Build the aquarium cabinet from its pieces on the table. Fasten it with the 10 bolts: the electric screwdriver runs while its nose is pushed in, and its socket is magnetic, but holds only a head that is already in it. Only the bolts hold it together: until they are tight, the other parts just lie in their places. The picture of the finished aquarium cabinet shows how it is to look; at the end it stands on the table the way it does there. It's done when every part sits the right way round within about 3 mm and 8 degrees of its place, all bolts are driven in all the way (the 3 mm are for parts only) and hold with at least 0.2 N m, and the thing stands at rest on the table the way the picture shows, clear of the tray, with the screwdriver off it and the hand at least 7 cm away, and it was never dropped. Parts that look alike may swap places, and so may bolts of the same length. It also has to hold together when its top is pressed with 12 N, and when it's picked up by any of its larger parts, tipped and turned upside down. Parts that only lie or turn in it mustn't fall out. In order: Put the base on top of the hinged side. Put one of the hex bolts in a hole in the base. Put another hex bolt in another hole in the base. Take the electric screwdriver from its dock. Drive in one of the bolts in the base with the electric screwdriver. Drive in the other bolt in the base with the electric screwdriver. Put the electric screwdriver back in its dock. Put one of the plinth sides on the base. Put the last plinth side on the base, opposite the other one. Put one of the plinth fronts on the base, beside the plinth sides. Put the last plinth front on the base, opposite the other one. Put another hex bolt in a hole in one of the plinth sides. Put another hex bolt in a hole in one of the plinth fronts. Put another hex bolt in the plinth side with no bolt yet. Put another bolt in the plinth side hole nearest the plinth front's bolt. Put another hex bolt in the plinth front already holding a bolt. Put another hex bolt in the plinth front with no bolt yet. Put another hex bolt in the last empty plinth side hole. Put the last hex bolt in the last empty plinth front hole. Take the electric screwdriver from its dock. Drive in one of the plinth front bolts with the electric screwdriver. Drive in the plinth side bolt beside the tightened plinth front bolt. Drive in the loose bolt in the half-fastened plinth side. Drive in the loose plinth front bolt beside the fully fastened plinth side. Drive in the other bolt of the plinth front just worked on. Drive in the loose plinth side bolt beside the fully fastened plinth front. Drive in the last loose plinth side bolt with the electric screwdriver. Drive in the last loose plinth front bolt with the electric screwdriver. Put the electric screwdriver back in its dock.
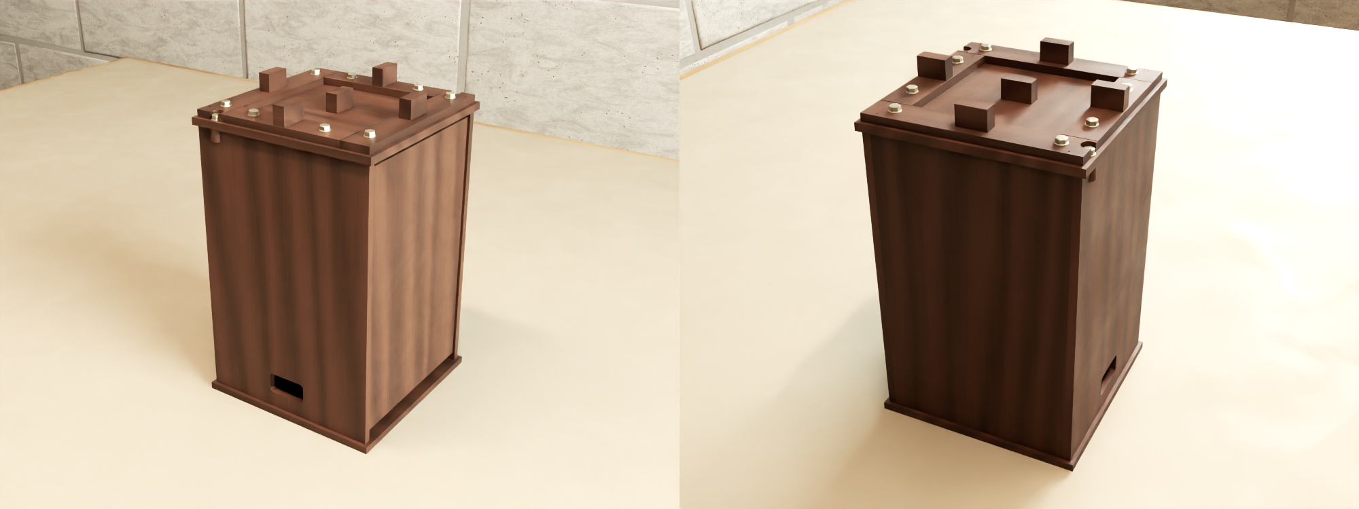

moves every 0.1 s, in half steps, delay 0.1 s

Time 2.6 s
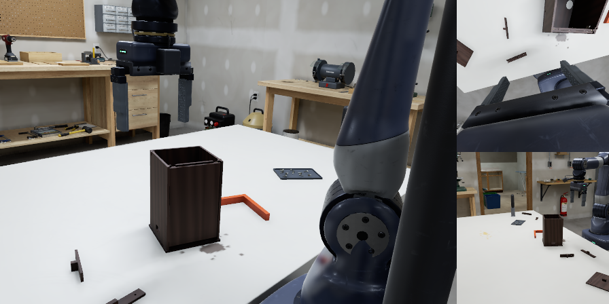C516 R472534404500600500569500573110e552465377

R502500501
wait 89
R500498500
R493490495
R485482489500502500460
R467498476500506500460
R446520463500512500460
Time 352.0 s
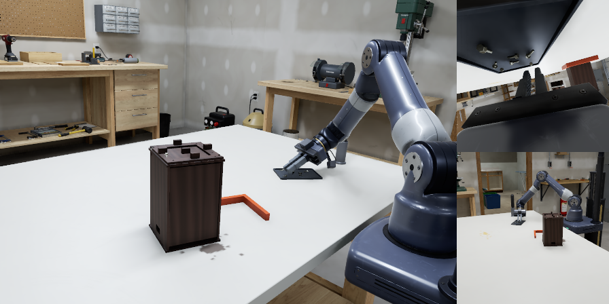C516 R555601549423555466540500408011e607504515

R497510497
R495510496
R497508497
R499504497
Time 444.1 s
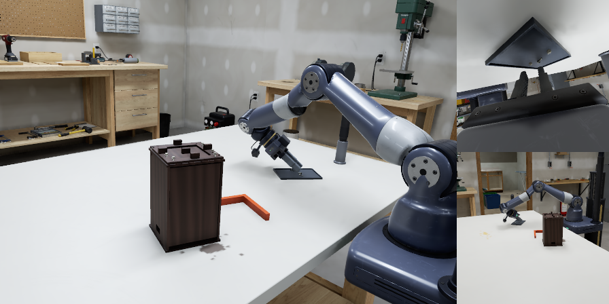C516 R567600553575561475531500595024e566521509

hold
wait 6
R501502498500498500487
R500506500
R498508499502498501500
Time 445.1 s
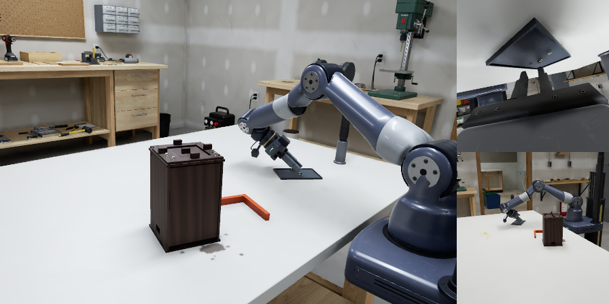C516 R567600553576561476530500595018e566521509

R498510499501496503500
R501510498
R503510499500498500500
R503508499
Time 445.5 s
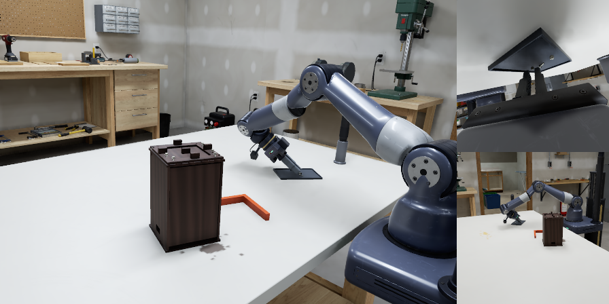C516 R567603553575562478528500596011e566522509

R505504498
R510502498
R511500496
R511498496
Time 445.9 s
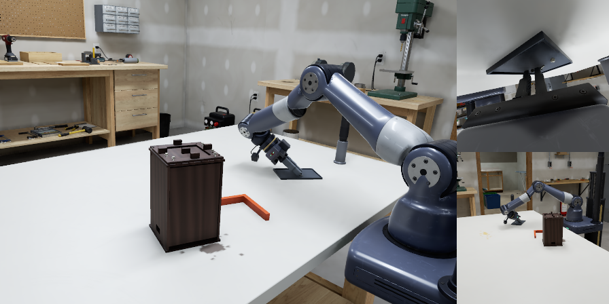C516 R568604553576562478528500596011e566522509

hold
hold
hold
hold
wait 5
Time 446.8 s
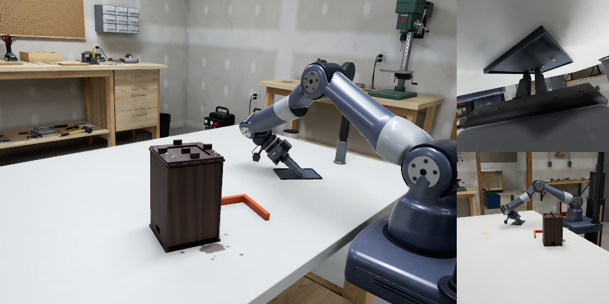C516 R569604553576562478528500596011e566521509

R503500499
R503502499
R501504498500500500489
hold
R502498501
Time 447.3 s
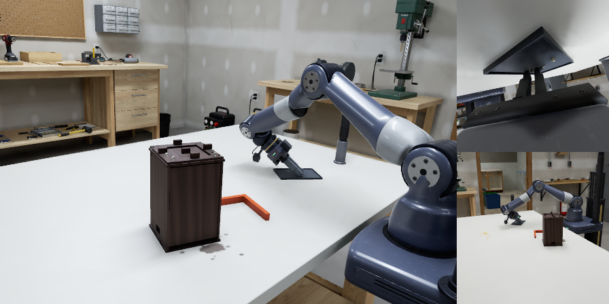C516 R569604553576561478528500596007e566521509

hold
hold
hold
hold
hold
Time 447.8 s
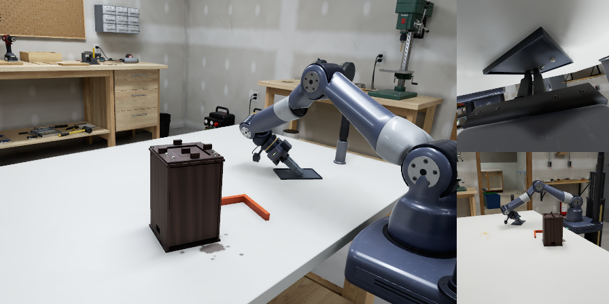C516 R569604553576562478528500596006e566521509

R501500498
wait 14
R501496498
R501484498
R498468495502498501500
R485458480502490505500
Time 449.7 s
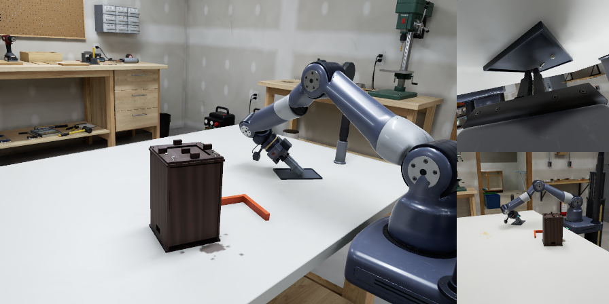C516 R569602553576562478528500596006e566520509

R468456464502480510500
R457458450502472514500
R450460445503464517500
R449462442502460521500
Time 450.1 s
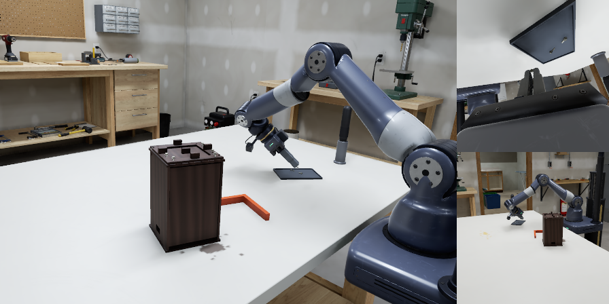C516 R561593545573568492511500599006e566508499

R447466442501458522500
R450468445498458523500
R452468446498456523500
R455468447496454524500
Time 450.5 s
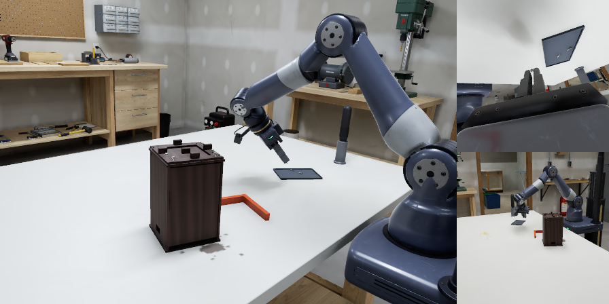C516 R550586533560579514479498598007e567492483

R453468448493452525500
R456470452490454522500
R457470455488454521500
R455472454488454523500
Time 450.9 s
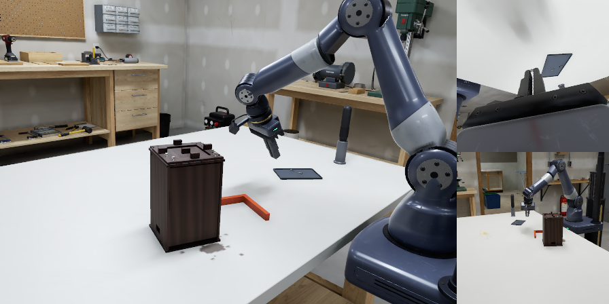C516 R540580522538588527447497585006e575480469

R456472452486454522500
R456472452485452520500
R455472454483452519500
R456472452479454517500
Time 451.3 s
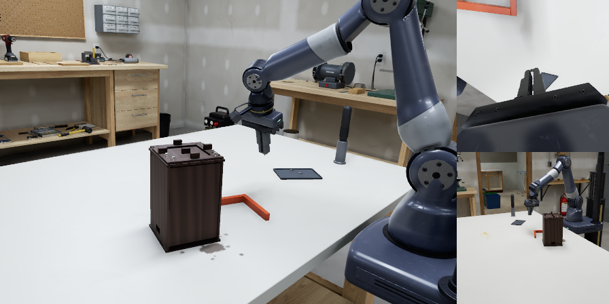C516 R530574511514595527421495561006e583474461

R458472453478454514500
R459472454479454513500
R458472453477452512500
R456472452476452509500
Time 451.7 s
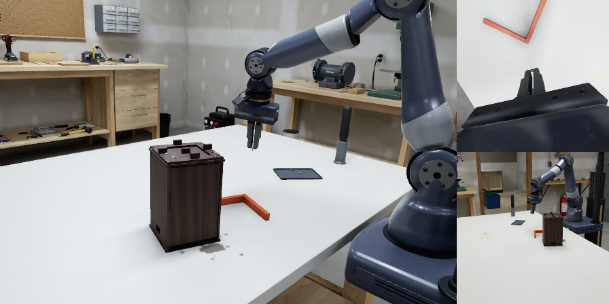C516 R520568501497599513405493531006e588471457

R454472451475452507500
R456472452474454504500
R456472452474454504500
R452468450475454502500
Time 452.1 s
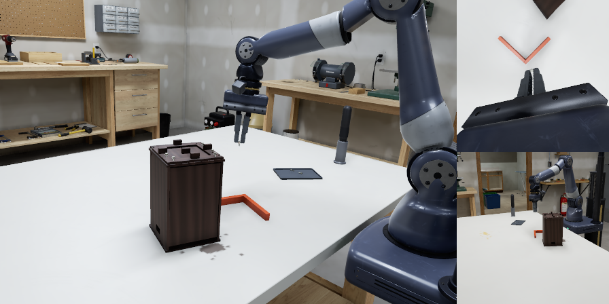C516 R510562490492599493400492498006e585472458

R451468448475456498500
R450470445476456496500
R448470440476456496500
R448470440479460493500
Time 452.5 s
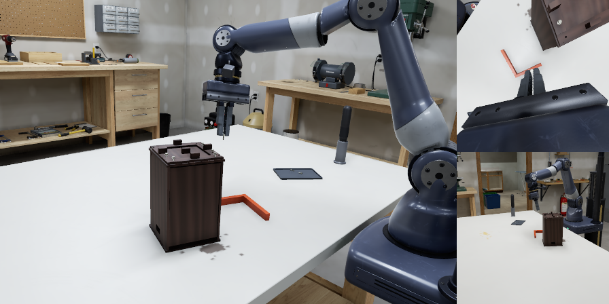C516 R499555479499596473406490466006e576477460

R451472443482464492500
R453478448484470493500
R461486459487478494500
R472500470493486497500
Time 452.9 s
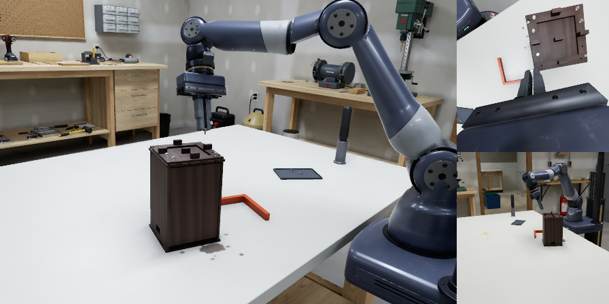C516 R488550467513592462417489445006e561487461

R484508482496494498500
R495506491
hold
hold
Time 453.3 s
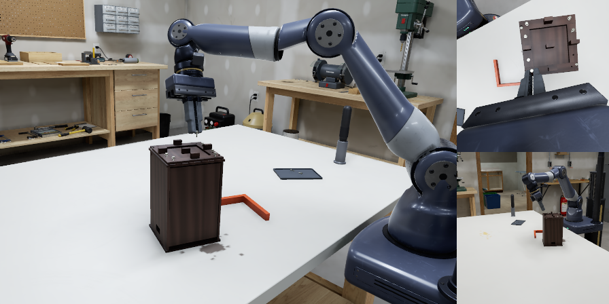C516 R484551463516590460420489441006e555492461

R502500501
hold
hold
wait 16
R503502499
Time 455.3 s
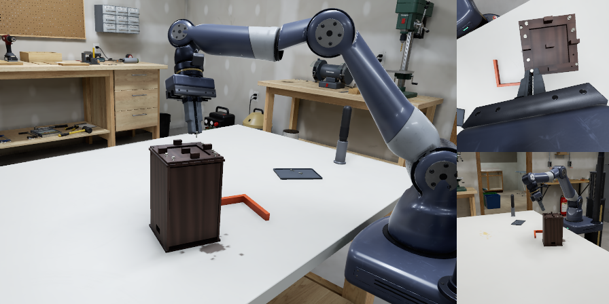C516 R484551463516590461420489442006e555492461

R504508502
R504510502
R502510501
R502508501501498503500
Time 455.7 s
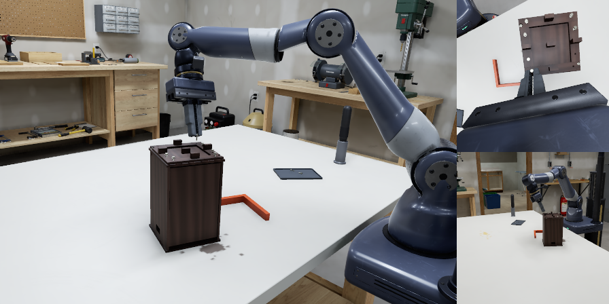C516 R484553464516590460420489442006e555492461

R502506501
R504502500500500500500
R504502500
R502502501
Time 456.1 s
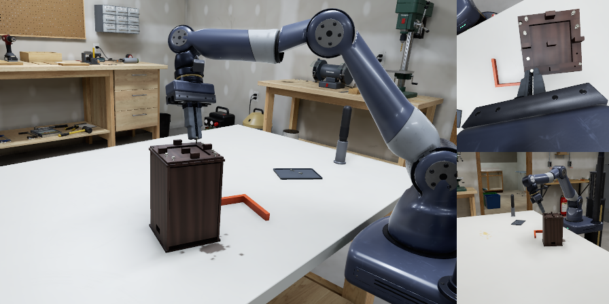C516 R484555463516591461420489441006e555492461

R502502501
R503502499
R503502499
R503502499
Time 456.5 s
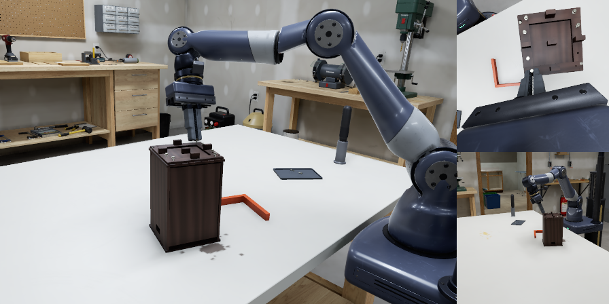C516 R484555464516591461420489441006e555492461

hold
hold
hold
hold
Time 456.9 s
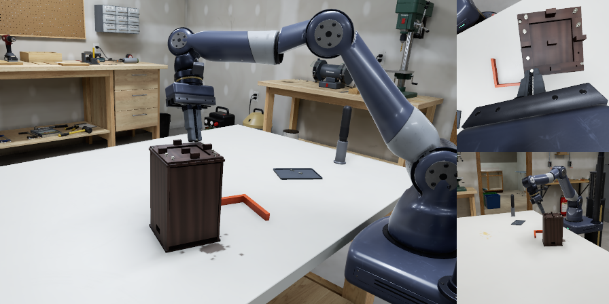C516 R484556464516591461420489441006e555492461

hold
R503498499499500502514
R503498499499500502506
hold
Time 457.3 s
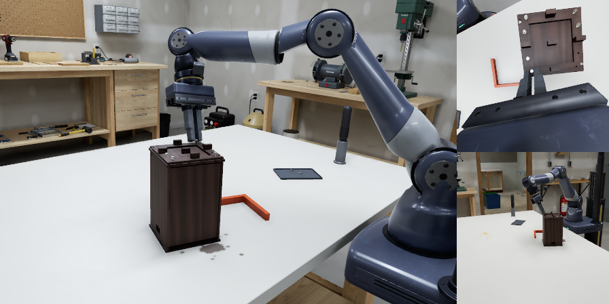C516 R484556463516591461420488441013e555492461

hold
hold
hold
hold
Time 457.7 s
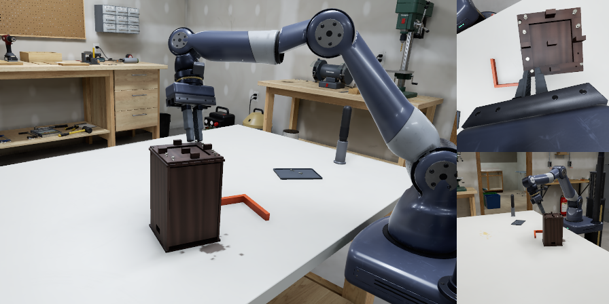C516 R484556463516591461420488441012e555492461

R504492502
R504486502
R502478501
R502474501
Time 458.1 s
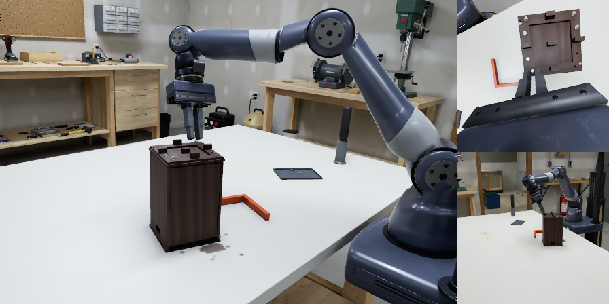C516 R484554464515591461420488441012e555491461

R503482499
hold
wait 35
R504496502
R510486507
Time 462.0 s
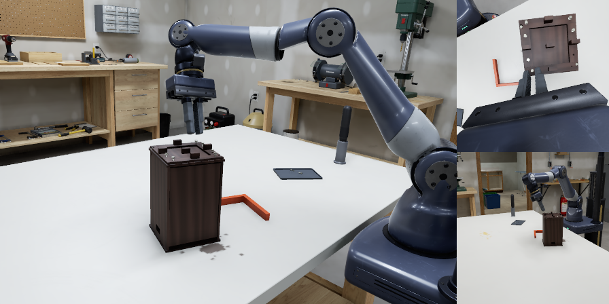C516 R484551463515591461420488441012e556491461

R517478516502502501540
R535484535505506502540
R552496556508512506540
R568506569514516508540
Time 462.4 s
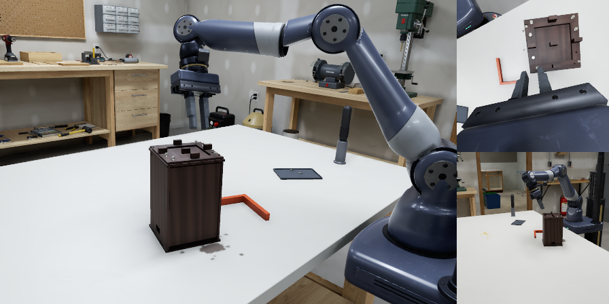C516 R488549467514591462419489442026e559488462

R574512574516518507540
R575518577519520506540
R572522575521522507537
R573522576523524508500
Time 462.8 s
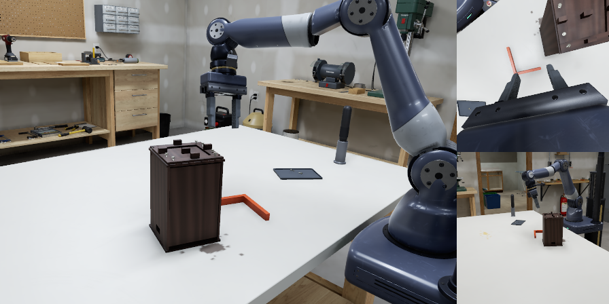C516 R502552483504596471413490453062e574479463

R572522574524524506500
R572524575524524504500
R571524577524526504500
R573524578527526503500
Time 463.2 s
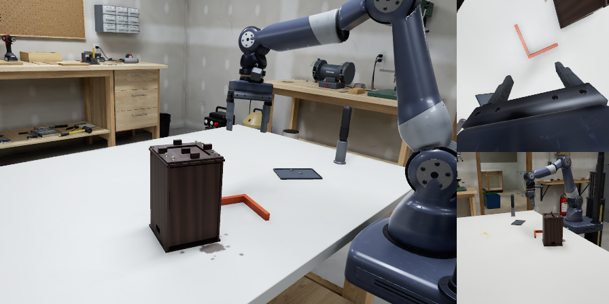C516 R518557499496599487406492468090e587473461

R571522577528526501500
R567522576526526501500
R568522574524528500500
R569522577525528498500
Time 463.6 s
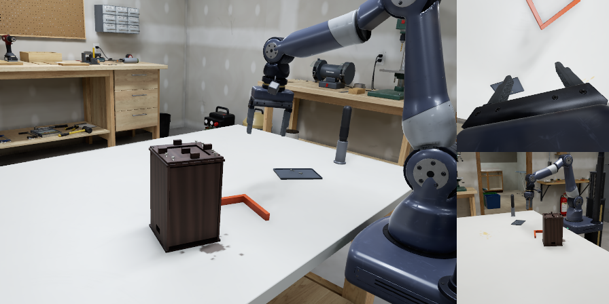C516 R533562516493600507401494485090e595470460

R569524577526526496500
R570526575524524495500
R571524573522524495500
R571524573520524494500
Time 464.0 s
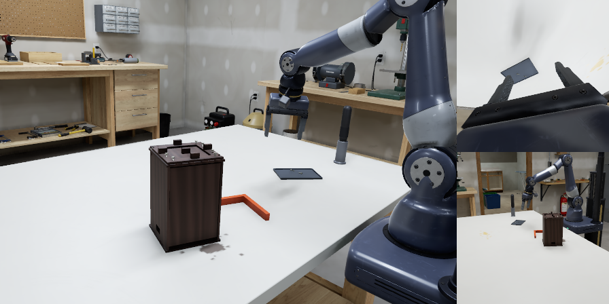C516 R548568532498597526400497504090e598470462

R567524571518522495500
R560524566515518496500
R550524555513512495500
R539524541509508495500
